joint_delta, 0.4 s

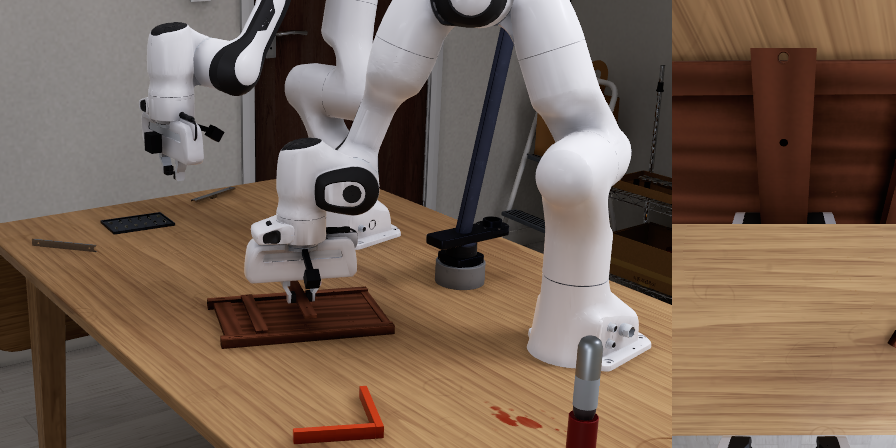R joints 19 -14 -16 152 -6 41 9, 470 -329 220, 0 0 -100, 0 100 0, 34. L joints 64 22 -15 140 16 19 -76, 389 12 56, 0 0 -100, 94 -35 0, 20. Camera 1359 1529 774, -54 -78 -31, -83 56 2

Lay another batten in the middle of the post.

L499510507495504495502480
